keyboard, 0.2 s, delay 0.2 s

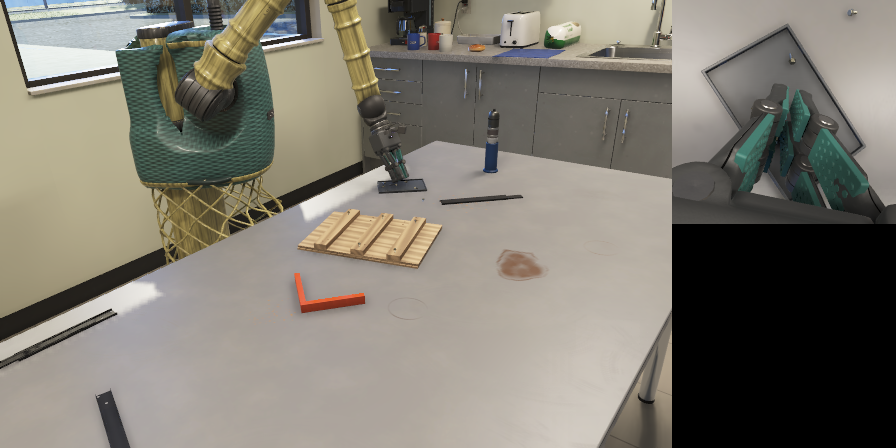R 163 579 1586, 33 87 -38, -75 -1 -66, 6. Base. Camera 1374, -3 42 91, 100 6 0

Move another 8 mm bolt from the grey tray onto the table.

> d25 r12 s10 x6
